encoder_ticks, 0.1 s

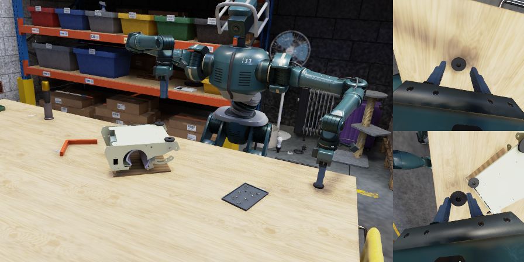R joints 115 49 -98 110 -71 95 -46, 410 -200 243, -1 0 -100, 96 28 -1, 38. L joints 83 75 -97 90 -92 77 103, 433 468 39, 0 0 -100, 100 -4 0, 58. Torso joints 316. Base. Camera 1584 458 579, -86 -37 -35, -41 91 6
3351,2608,937,3302,1240,3127,1528,38,2996,2906,945,3072,1003,2919,3218,58,316,0,0,2048

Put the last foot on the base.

3351,2608,937,3302,1241,3127,1528,0,2992,2904,944,3071,1003,2914,3218,58,316,0,0,2048
